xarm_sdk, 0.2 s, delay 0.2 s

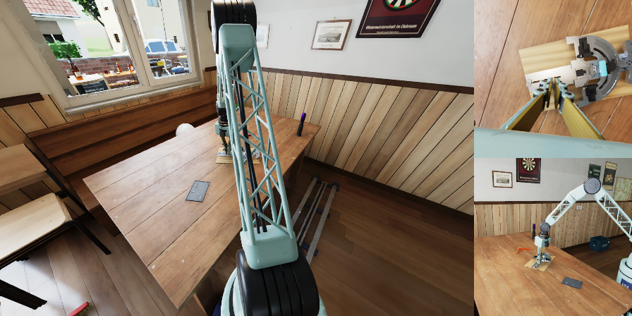R 613 -612 806, 6 -11 -99, -98 -19 -4, 6. Base. Head -56 37. Camera 28 138 1456, 45 -67 -60, -83 -56 0
arm.set_servo_cartesian([613.5, -611.6, 806.3, -177.9, -6.6, -79.2])
arm.set_gripper_position(27)
base.move(0.0, 0.0, 0.0)
head.move(-56.2, 36.7)

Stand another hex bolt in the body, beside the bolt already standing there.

arm.set_servo_cartesian([613.5, -611.6, 802.0, -177.9, -6.6, -79.2])
arm.set_gripper_position(0)
base.move(0.0, -0.1, 0.0)
